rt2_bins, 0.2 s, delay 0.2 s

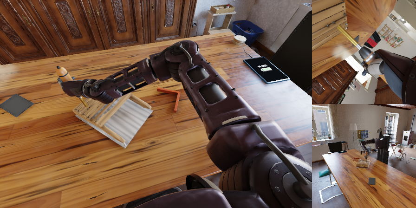R 620 105 203, 99 6 -12, -8 97 -21, 0, tips 16 59 94, 18 62 105, 4 35 102, -10 50 101, -23 70 92. Base. Head -24 53. Camera 120 -31 582, 55 -24 -80, -41 -91 0

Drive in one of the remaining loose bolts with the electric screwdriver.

0 127 126 124 131 126 128 255 128 128 128 128 128 128 128 128 128 128 128 128 128 128 128 128 128 128 128 128
